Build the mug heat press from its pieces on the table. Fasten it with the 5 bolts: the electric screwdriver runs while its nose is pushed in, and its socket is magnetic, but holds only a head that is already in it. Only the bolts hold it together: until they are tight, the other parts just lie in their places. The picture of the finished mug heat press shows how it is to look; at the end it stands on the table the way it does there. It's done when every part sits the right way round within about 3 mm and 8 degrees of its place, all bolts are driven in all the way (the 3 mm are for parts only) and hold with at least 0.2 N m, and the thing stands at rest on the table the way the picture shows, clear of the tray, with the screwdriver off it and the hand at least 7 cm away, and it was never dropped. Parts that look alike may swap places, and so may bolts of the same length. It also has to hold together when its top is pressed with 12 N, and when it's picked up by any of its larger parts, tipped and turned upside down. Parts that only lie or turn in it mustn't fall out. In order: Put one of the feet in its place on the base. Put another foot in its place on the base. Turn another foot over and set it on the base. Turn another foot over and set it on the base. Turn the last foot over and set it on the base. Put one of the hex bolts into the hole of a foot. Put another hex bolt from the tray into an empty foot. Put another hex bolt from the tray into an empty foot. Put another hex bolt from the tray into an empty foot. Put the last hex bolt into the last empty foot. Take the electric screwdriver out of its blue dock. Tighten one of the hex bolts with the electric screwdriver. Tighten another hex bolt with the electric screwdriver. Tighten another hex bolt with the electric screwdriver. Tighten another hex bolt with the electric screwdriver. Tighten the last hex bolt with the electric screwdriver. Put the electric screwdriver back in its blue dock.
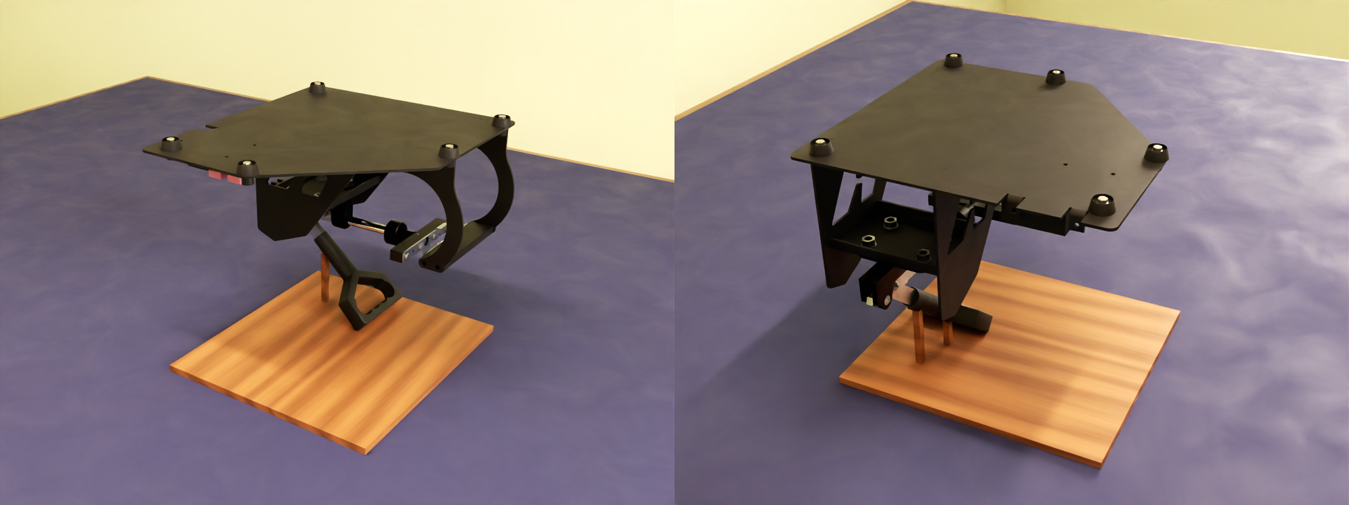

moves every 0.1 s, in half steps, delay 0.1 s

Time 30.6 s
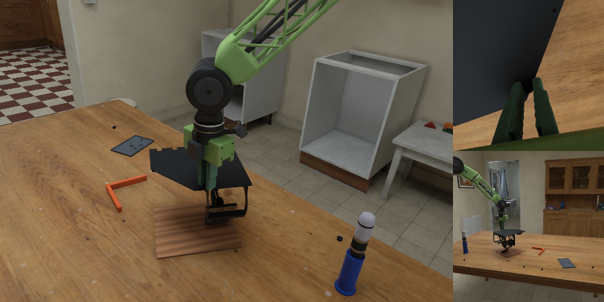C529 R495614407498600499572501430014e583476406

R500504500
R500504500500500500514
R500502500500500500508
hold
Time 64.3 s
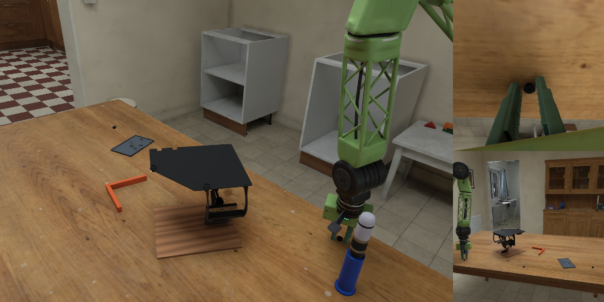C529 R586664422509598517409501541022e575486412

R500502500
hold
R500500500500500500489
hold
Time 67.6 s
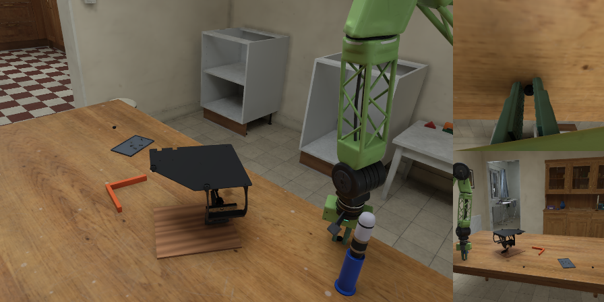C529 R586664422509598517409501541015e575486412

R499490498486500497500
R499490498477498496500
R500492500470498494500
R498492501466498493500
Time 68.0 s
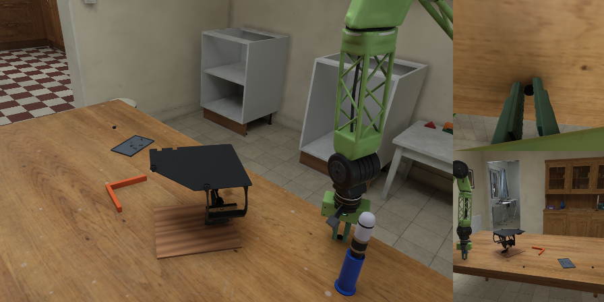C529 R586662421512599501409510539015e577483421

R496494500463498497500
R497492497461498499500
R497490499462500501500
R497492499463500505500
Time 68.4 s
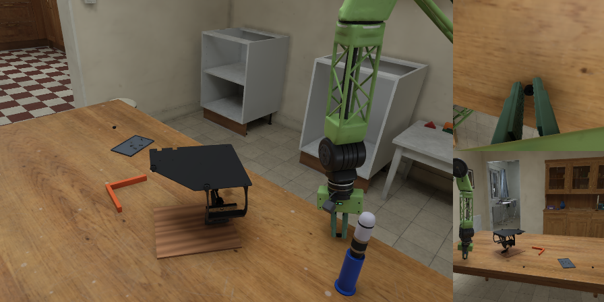C529 R585661421514597478408521534015e579484433

R497494499463502509500
R499494496464504511500
R499496496465506515500
R499498496466508519500
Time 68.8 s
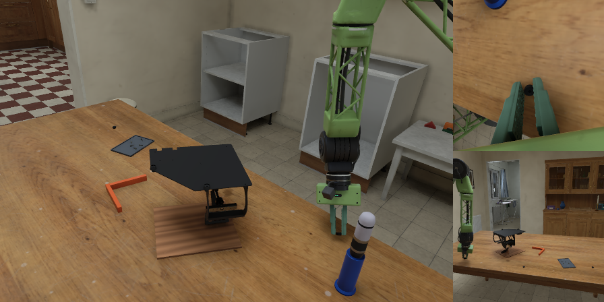C529 R584659420504587450407522530015e581489453

R499498498470510522500
R499498498470510524500
R499498496470510524500
R501498497472508523500
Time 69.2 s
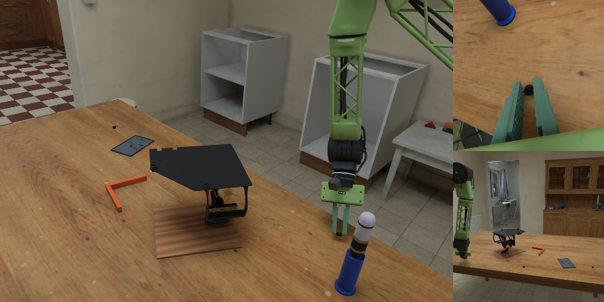C529 R584658419487573433407513533015e581498469

R501496497472508523500
R501496497472510523500
R501498497474510522500
R499500498478510521500
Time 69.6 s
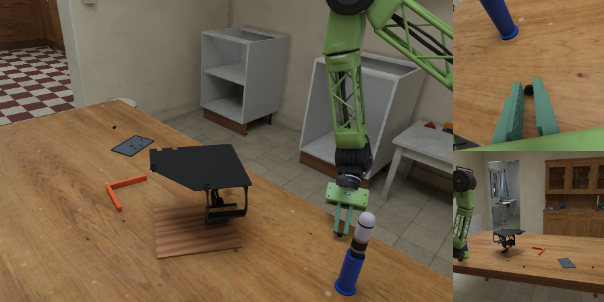C529 R584657419471555422407504538015e579511484

R500504500484508514500
R502510499492504507500
R502508499
R500506500498500501514
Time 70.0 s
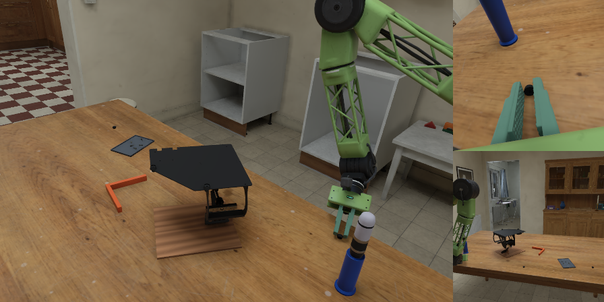C529 R584659419464547420409500541015e578519489

R500502500500500500507
hold
R499500498
hold
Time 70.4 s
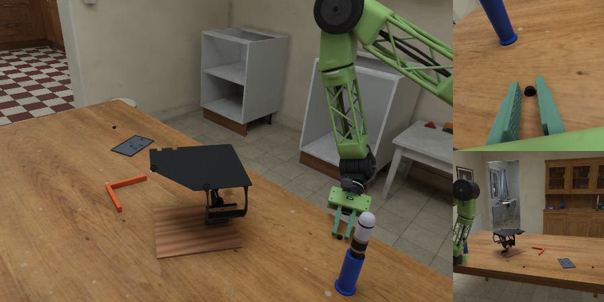C529 R584659419464547420409500541022e578521490

hold
hold
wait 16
R500492500
R502480499
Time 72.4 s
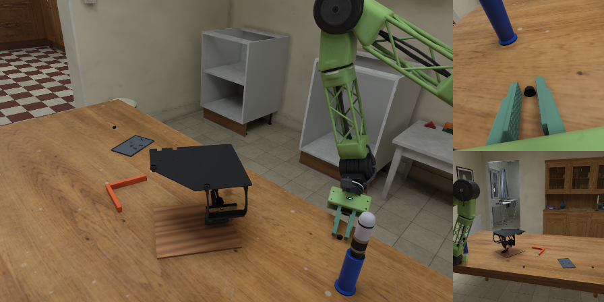C529 R584659419464547419409500541022e578520489

R503480501507498495500
R501488502514494486500
R500496500521492482500
R501500502526490478500
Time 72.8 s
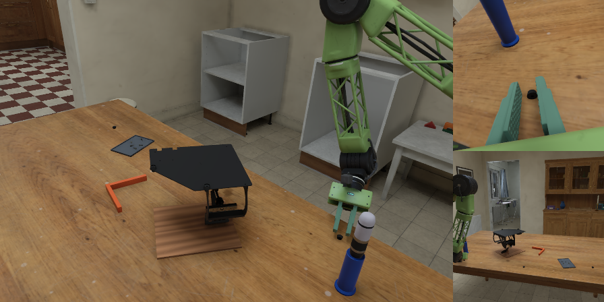C529 R584656419469555422408503538022e581508482

R499502503528490477500
R499502503528492479500
R499502503530492478500
R499500503530492478500
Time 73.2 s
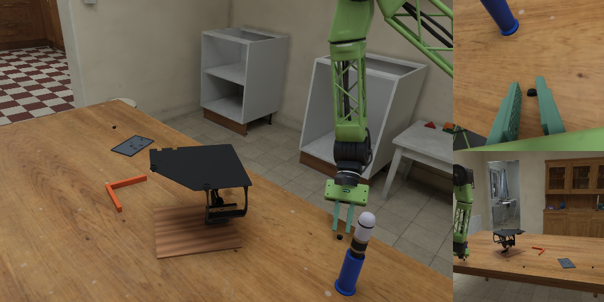C529 R585656419485573434407511534022e582494467

R499502503531492480500
R500504504531492480500
R500504504532494482500
R501502504532494484500
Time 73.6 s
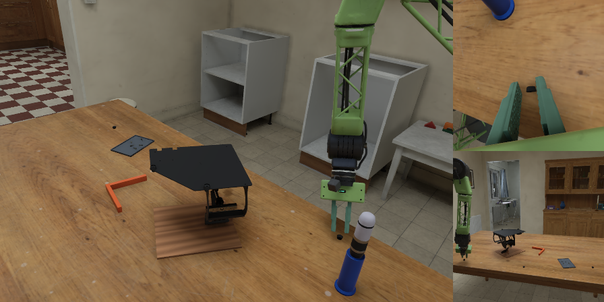C529 R584657420501587452407518532022e583485451

R501504502534496488500
R501506502537498491500
R503508501538498493500
R502508499537500495500
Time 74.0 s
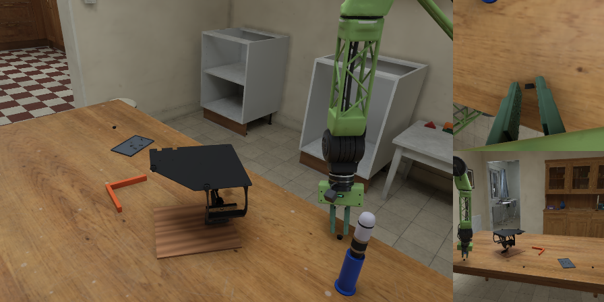C529 R585658421510596476408518534022e582481435

R500508500536502500500
R503506501537502501500
R505506502537500501500
R504506500533500503500
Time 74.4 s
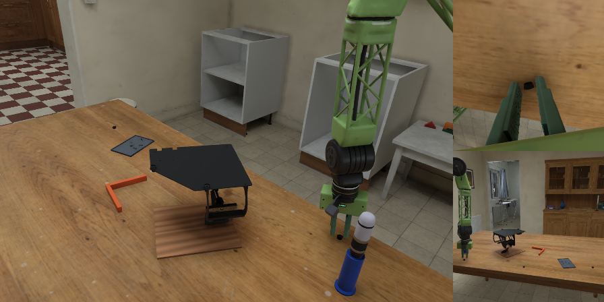C529 R585660421511599502408509539022e579481419

R503508501525500504500
R503508501516500503500
R503506501
hold
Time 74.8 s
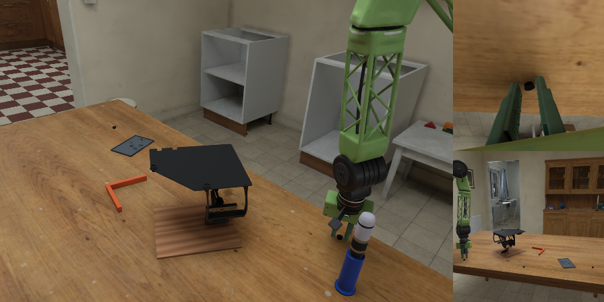C529 R585661422509598518408501540022e577483411

hold
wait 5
R499502498
R499508498
R499514498
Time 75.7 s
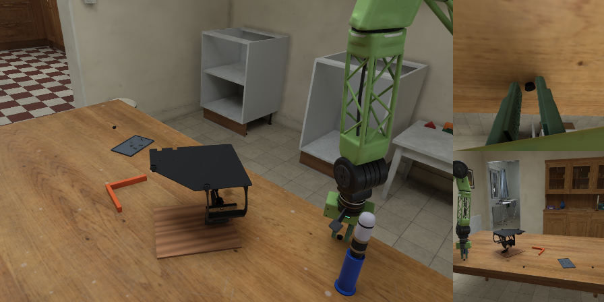C529 R586661422509598518408501540022e576484411

R499516498
R500512500
R500506500
hold
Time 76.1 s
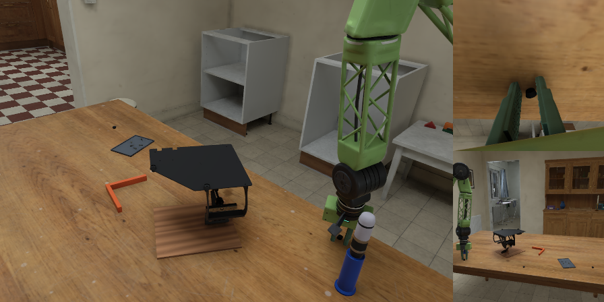C529 R586664422509598518408501540022e574486411

hold
R500500500502500499489
hold
R500502500500500500500
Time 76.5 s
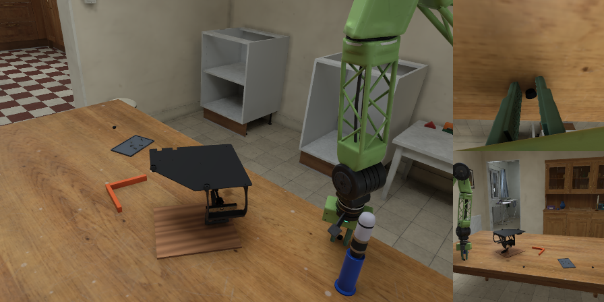C529 R585664421509598519408501540014e574486410

R501500502500500500495
hold
hold
hold
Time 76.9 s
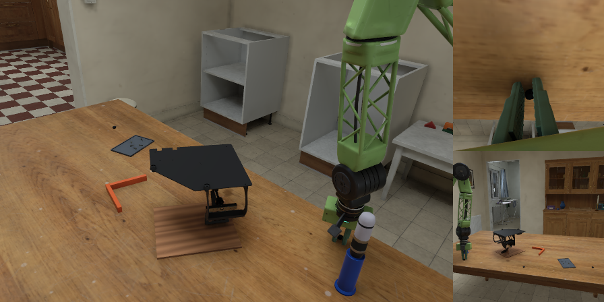C529 R586664422509598519408501540014e574486411

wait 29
R497490499498500501500
R494478500494502502500
R485468499486504503500
R472464500478506504500
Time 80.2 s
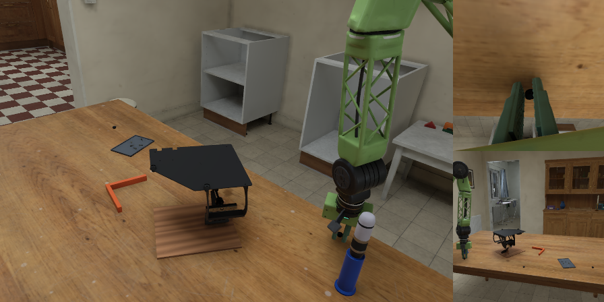C529 R584660421508599514409501541014e578482413

R463462499470506505500
R456462495464506507500
R453462494465506509500
R450458493466506511500
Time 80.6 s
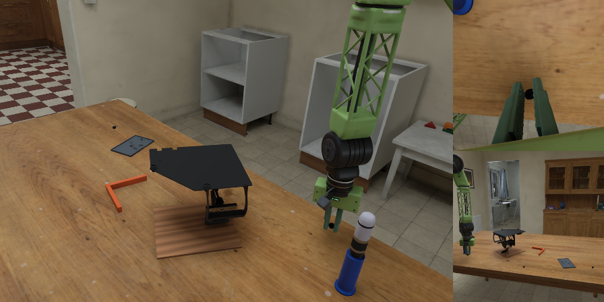C529 R575652420503599490411507544014e586474425

R447456490464506513500
R446454488465506515500
R446450486468508518500
R446448486470510522500
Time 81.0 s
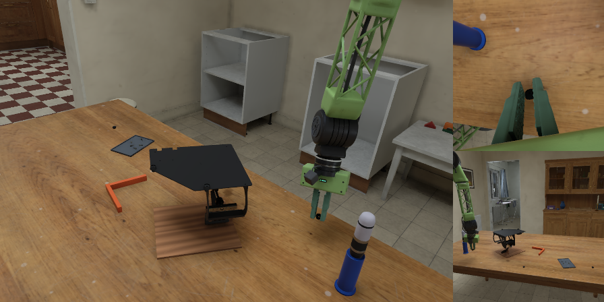C529 R563642418491594467412508547014e593469434

R448450487470510522500
R447452490470508522500
R448454487472508523500
R449454489472510523500
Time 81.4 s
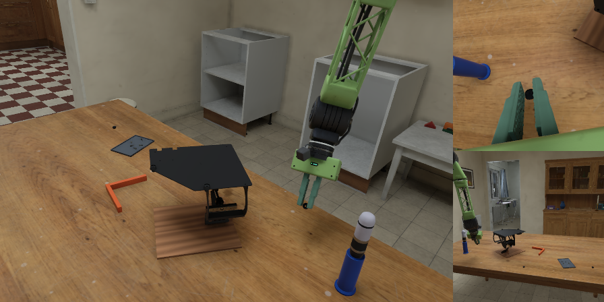C529 R552631415474582449414505551014e596468440

R449454489470508522500
R450454491470508522500
R452452492470510524500
R454450491473510525500
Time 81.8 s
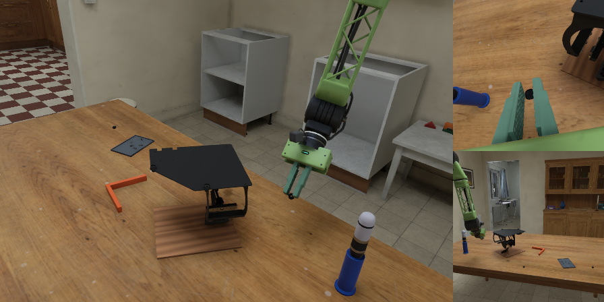C529 R542622413460567437417502556014e596469443

R454452491473510525500
R452456492473510525500
R450460493472510523500
R448462491472510523500
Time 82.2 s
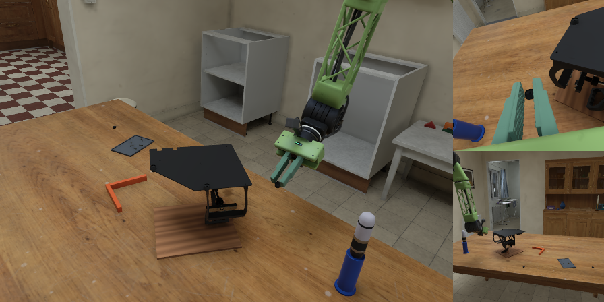C529 R530610411443542429422499562014e593473447

R448468491471510526500
R448474491471508526500
R449484493474508522500
R455492493477508519500
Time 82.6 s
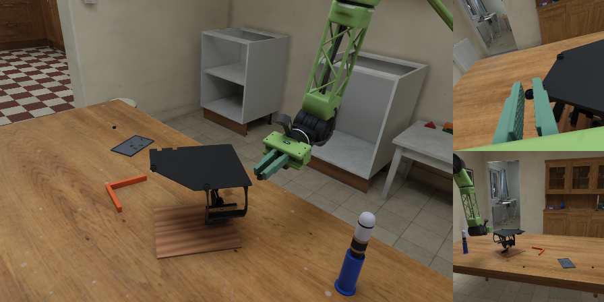C529 R519604410434517427426498567014e585482448

R466504493482506515500
R475512496487504511500
R489514498494502507500
R496512500497500503500
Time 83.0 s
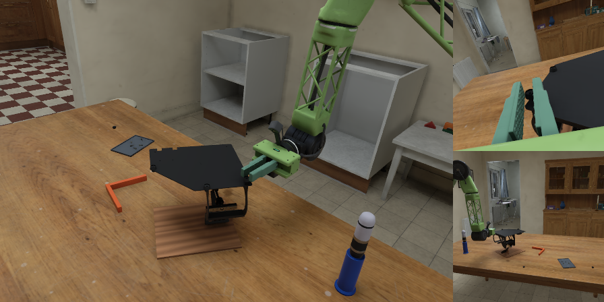C529 R514606409430505428428499570014e578490448

hold
R500504500
hold
hold
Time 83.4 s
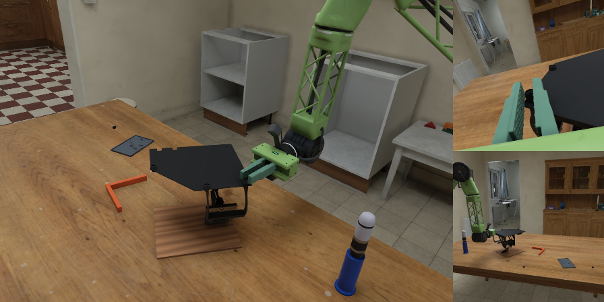C529 R514607409430504428428499570014e577492448

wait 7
R499502498
R499504498
R499504498
R500504500500500500514
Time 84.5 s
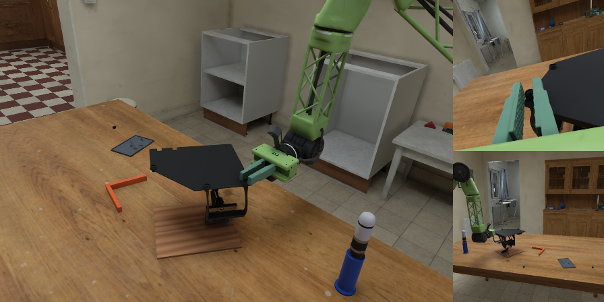C529 R513607409430504428428499570014e576492448

R500504500500500500508
hold
hold
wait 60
R500494500
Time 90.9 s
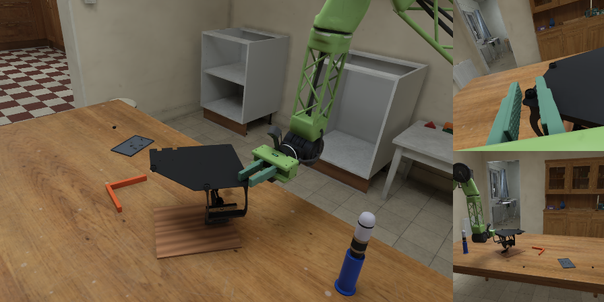C529 R513608409430504428428499570022e576493448

R500484500
R504474500504498499500
R516468503514494497500
R525464506522490496500
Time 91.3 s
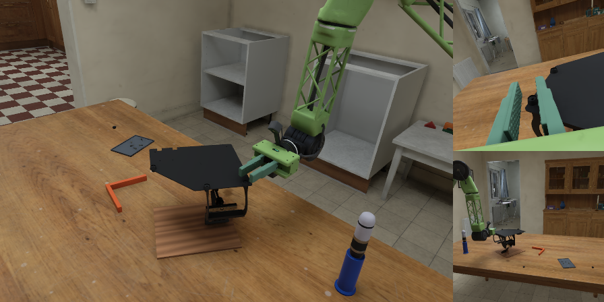C529 R515603409432508427427496568022e581486448

R534466507528486494500
R536472506531482493500
R539472507534482494500
R538476510534484494500
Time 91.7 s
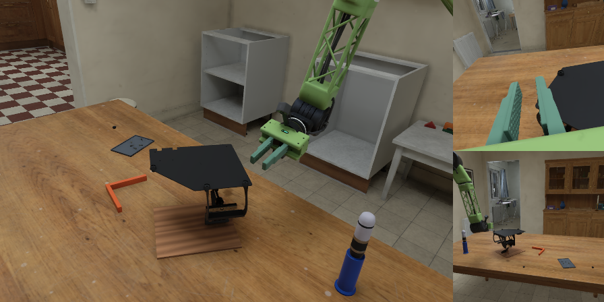C529 R523596410442527424419485557022e595471446

R534480511530486493500
R527486509526488495500
R518490504518492496500
R511494500510494498500
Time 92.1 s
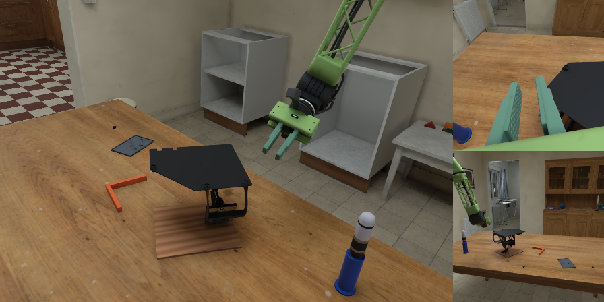C529 R528593412449543425414479547022e604462444

hold
hold
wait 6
B501499500
B504497500
